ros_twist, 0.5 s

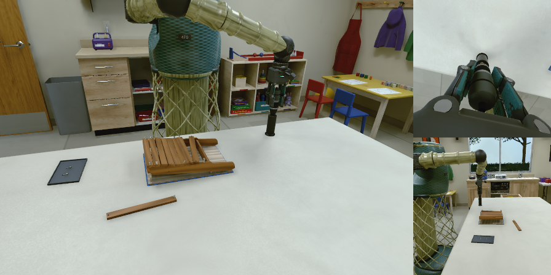R 408 400 166, -1 -1 -100, 21 -98 1, 35. Base. Camera 1463 4 517, -89 8 -45, 8 100 2

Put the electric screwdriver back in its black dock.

twist: {linear: {x: 0.000, y: -0.001, z: -0.019}, angular: {x: 0.00, y: 0.00, z: 0.00}}
gripper: {position: 0.025}
cmd_vel: {linear: {x: 0.000, y: 0.000}, angular: {z: 0.000}}
